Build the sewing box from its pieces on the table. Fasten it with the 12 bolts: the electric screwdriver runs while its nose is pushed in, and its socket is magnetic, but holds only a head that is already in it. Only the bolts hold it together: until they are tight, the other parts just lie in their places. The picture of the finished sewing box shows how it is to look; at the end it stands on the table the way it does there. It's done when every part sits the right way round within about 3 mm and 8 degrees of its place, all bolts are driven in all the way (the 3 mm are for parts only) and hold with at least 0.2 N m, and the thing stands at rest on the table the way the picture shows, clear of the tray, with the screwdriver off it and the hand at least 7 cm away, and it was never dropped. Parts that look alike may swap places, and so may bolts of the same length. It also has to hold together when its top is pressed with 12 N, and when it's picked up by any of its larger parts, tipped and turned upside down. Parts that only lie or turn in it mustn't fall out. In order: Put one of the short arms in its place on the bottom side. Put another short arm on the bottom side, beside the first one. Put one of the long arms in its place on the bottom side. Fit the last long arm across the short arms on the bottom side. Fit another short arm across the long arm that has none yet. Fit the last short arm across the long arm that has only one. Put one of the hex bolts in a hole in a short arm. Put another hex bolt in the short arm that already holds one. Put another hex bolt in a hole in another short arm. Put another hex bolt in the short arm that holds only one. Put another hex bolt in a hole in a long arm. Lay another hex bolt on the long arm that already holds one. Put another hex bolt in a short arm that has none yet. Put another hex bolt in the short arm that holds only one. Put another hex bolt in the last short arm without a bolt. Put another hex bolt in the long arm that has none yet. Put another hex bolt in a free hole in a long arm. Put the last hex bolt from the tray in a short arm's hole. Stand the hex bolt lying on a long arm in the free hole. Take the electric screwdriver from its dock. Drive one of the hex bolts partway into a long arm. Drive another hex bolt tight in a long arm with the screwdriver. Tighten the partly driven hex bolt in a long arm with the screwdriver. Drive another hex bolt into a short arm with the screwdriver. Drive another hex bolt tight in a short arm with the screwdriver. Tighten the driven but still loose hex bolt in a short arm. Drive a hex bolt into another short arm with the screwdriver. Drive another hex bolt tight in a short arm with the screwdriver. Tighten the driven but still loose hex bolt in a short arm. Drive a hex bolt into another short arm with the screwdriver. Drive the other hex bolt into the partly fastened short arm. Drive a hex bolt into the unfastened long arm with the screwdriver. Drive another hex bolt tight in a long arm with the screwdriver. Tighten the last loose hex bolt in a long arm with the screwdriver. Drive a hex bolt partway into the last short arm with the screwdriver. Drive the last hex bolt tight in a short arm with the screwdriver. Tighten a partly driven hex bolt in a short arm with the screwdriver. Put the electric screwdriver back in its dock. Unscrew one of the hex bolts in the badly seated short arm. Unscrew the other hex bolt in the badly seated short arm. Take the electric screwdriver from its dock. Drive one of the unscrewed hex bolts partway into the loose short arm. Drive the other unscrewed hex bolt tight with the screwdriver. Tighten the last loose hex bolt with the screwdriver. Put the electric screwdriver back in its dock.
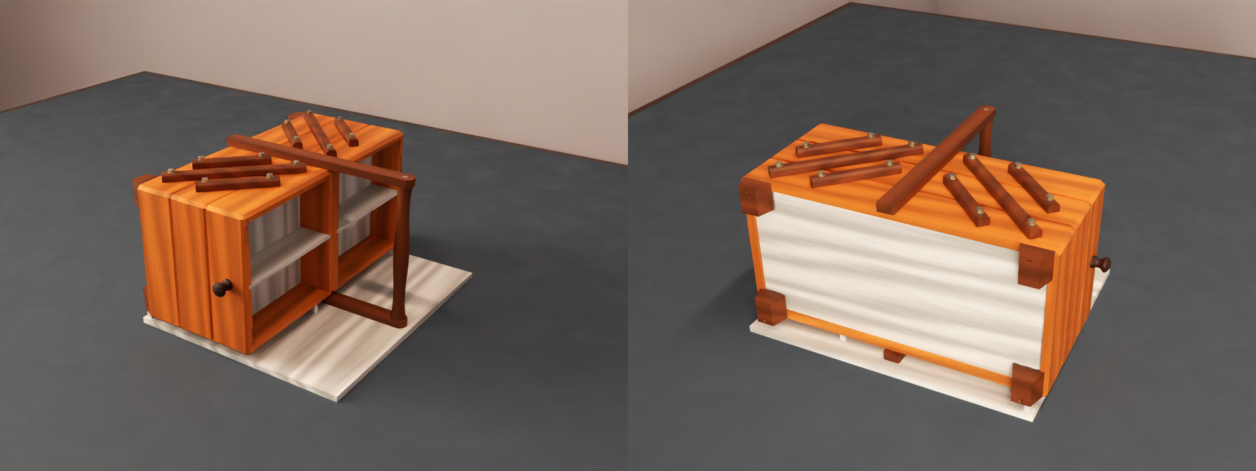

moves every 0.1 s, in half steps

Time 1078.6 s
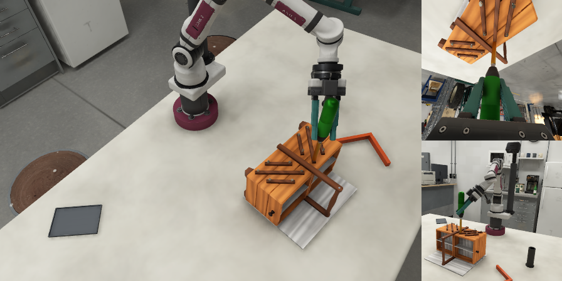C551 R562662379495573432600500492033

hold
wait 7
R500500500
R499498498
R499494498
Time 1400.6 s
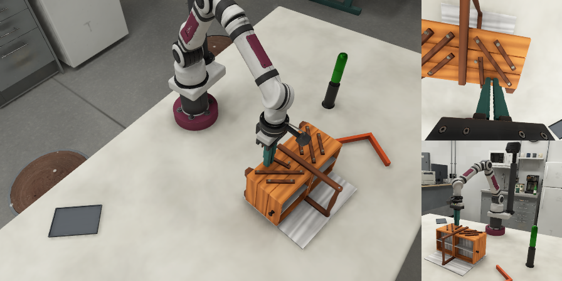C551 R530689381499600500431499428005

R500500500500418500500
R500500500500418500500
R498502501500422500500
R498502501500448500500
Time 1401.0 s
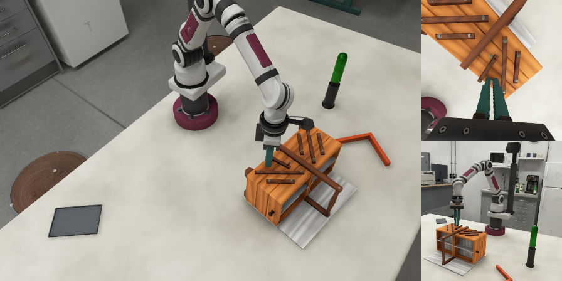C551 R531689381499600499489499401005

R500502500500480500500
hold
hold
hold
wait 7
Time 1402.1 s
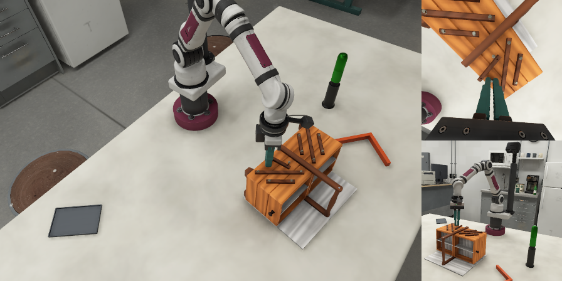C551 R531689381499600499493499400005

hold
hold
hold
hold
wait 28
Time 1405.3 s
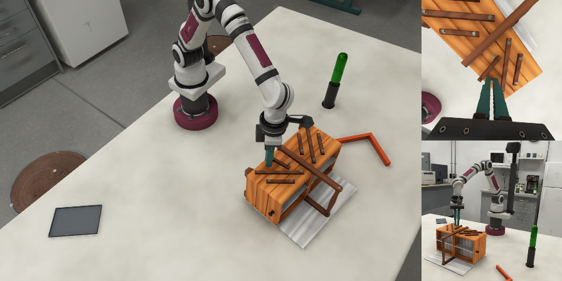C551 R531689381499600499493499400005

hold
hold
R500502500500488500500
R500502500500456500500
R500502500500430500500
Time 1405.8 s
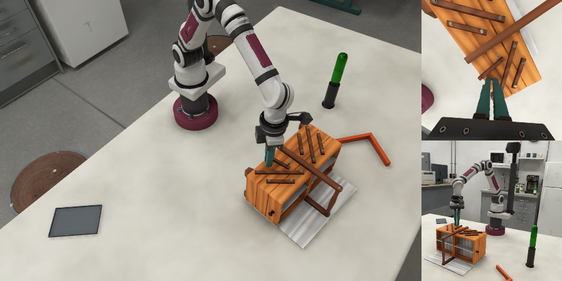C551 R531689381499600499508499400005

R500502500500418500500
R500502500500416500500
R500502500500416500500
R500502500500416500500
